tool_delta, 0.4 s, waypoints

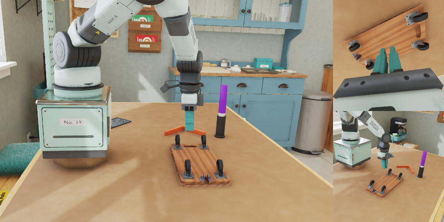R 93 317 988, 6 100 5, 11 -5 99, 11. Camera 453, 1 26 97, 100 -4 0

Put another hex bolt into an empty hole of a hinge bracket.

R580586485493507547500
